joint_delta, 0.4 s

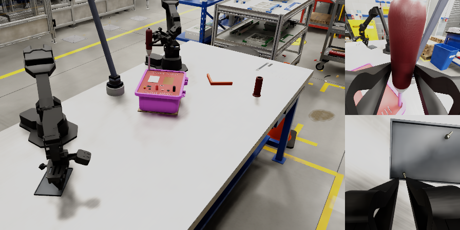R joints -35 15 110 0 55 -75, 375 -687 29, 1 0 -100, -65 76 -1, 12. L joints 46 -34 144 84 60 73, 112 166 260, -30 -92 -25, -94 32 -5, 34. Camera 1162 -1195 852, -47 72 -52, 83 56 3

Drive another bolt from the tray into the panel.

L500500500500500500490
